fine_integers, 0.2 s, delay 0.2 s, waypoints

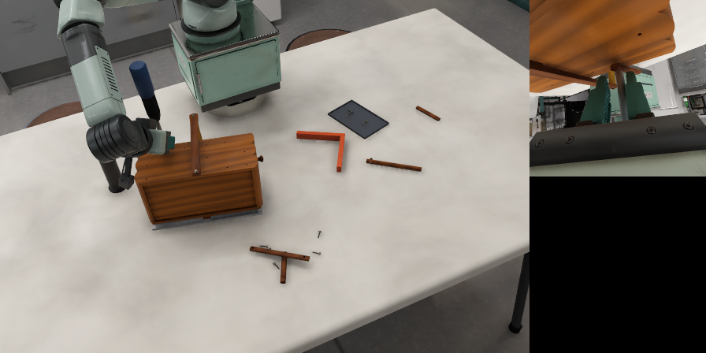R 330 -267 187, -60 43 -67, -58 -81 0, 24. Camera 1239 -337 920, -67 22 -70, 39 92 -8
32968,-26685,18693,-25402,8195,11212,2368

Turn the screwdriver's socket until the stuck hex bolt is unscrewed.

33011,-26713,18683,-25304,8760,10621,2221
